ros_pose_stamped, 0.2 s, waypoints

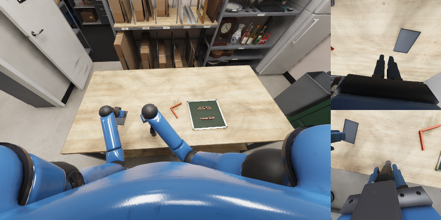R 434 83 273, 31 12 -94, 35 -94 0, 37. L 525 299 183, 41 -7 -91, 17 99 0, 13. Base. Camera 99 -4 930, 52 -3 -86, -6 -100 0
right_pose: {position: {x: 0.4338, y: 0.0826, z: 0.2729}, orientation: {x: -0.970, y: -0.174, z: -0.167, w: 0.031}}
right_gripper: {position: 0.0373}
left_pose: {position: {x: 0.5248, y: 0.2989, z: 0.1828}, orientation: {x: 0.083, y: 0.974, z: -0.017, w: 0.212}}
left_gripper: {position: 0.0131}
base: {forward: 0.0000, left: 0.0000, turn_left: 0.000}

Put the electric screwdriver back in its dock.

right_pose: {position: {x: 0.4337, y: 0.0824, z: 0.2742}, orientation: {x: -0.970, y: -0.174, z: -0.168, w: 0.031}}
right_gripper: {position: 0.0272}
left_pose: {position: {x: 0.5246, y: 0.2989, z: 0.1830}, orientation: {x: 0.082, y: 0.974, z: -0.017, w: 0.212}}
base: {forward: 0.0000, left: -0.0001, turn_left: 0.000}
